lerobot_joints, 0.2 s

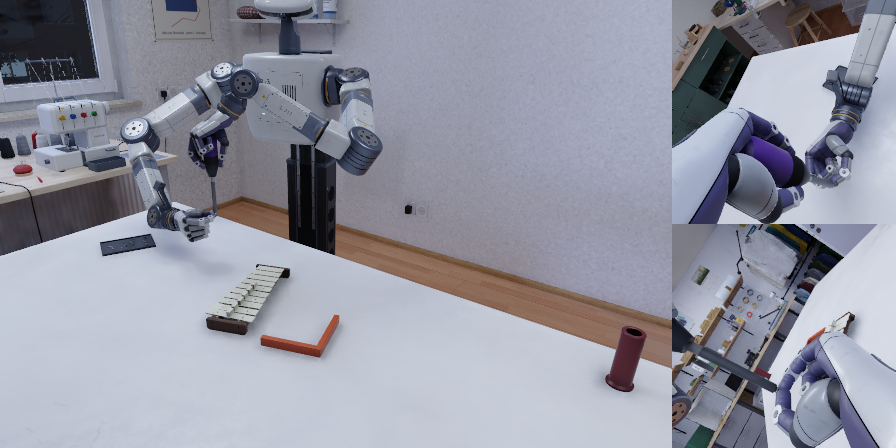R joints 55 38 -101 81 37 46 118, 499 -8 145, -34 93 17, 94 34 0, 0, tips 18 40 107, 19 51 108, 7 45 63, -10 43 56, -22 42 51. L joints 66 23 -53 109 66 -86 12, 500 -15 292, 1 1 -100, -50 86 1, 28, tips 15 -22 124, 23 -65 125, 7 -64 125, -10 -43 56, -22 -41 51. Torso joints 706. Base. Camera 1510 714 617, -87 -33 -38, -36 93 1
{"right_j1.pos": 55.1, "right_j2.pos": 38.3, "right_j3.pos": -100.5, "right_j4.pos": 81.1, "right_j5.pos": 37.2, "right_j6.pos": 45.8, "right_j7.pos": 118.2, "right_grip.pos": 0, "right_thumb_x.pos": 17.9, "right_thumb_y.pos": 39.9, "right_thumb_z.pos": 106.7, "right_index_x.pos": 19.1, "right_index_y.pos": 51.4, "right_index_z.pos": 108.3, "right_middle_x.pos": 6.8, "right_middle_y.pos": 45.1, "right_middle_z.pos": 62.5, "right_ring_x.pos": -10.2, "right_ring_y.pos": 43.4, "right_ring_z.pos": 56.1, "right_little_x.pos": -22.0, "right_little_y.pos": 42.2, "right_little_z.pos": 50.9, "left_j1.pos": 65.9, "left_j2.pos": 22.7, "left_j3.pos": -53.4, "left_j4.pos": 108.7, "left_j5.pos": 65.7, "left_j6.pos": -85.6, "left_j7.pos": 12.1, "left_grip.pos": 29, "left_thumb_x.pos": 14.6, "left_thumb_y.pos": -21.9, "left_thumb_z.pos": 123.8, "left_index_x.pos": 22.9, "left_index_y.pos": -65.4, "left_index_z.pos": 125.3, "left_middle_x.pos": 6.8, "left_middle_y.pos": -63.9, "left_middle_z.pos": 125.2, "left_ring_x.pos": -9.9, "left_ring_y.pos": -43.0, "left_ring_z.pos": 55.6, "left_little_x.pos": -21.6, "left_little_y.pos": -41.4, "left_little_z.pos": 50.7, "t1.pos": 706.4, "forward.pos": 0.0, "left.pos": 0.0, "turn_left.pos": 0.0}

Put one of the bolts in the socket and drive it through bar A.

{"right_j1.pos": 55.1, "right_j2.pos": 38.4, "right_j3.pos": -100.5, "right_j4.pos": 81.2, "right_j5.pos": 37.2, "right_j6.pos": 45.8, "right_j7.pos": 118.1, "right_grip.pos": 0, "right_thumb_x.pos": 22.3, "right_thumb_y.pos": 59.1, "right_thumb_z.pos": 91.6, "right_index_x.pos": 23.1, "right_index_y.pos": 34.7, "right_index_z.pos": 96.2, "right_middle_x.pos": 6.7, "right_middle_y.pos": 45.1, "right_middle_z.pos": 62.5, "right_ring_x.pos": -10.7, "right_ring_y.pos": 43.1, "right_ring_z.pos": 56.2, "right_little_x.pos": -21.7, "right_little_y.pos": 41.8, "right_little_z.pos": 51.5, "left_j1.pos": 66.0, "left_j2.pos": 22.5, "left_j3.pos": -53.7, "left_j4.pos": 109.3, "left_j5.pos": 63.9, "left_j6.pos": -86.1, "left_j7.pos": 15.3, "left_grip.pos": 13, "left_thumb_x.pos": 17.1, "left_thumb_y.pos": -54.1, "left_thumb_z.pos": 112.7, "left_index_x.pos": 20.5, "left_index_y.pos": -47.4, "left_index_z.pos": 119.1, "left_middle_x.pos": 5.5, "left_middle_y.pos": -49.3, "left_middle_z.pos": 119.0, "left_ring_x.pos": -10.3, "left_ring_y.pos": -42.6, "left_ring_z.pos": 55.8, "left_little_x.pos": -21.1, "left_little_y.pos": -41.1, "left_little_z.pos": 51.3, "t1.pos": 706.5, "forward.pos": 0.0, "left.pos": 0.2, "turn_left.pos": 0.0}
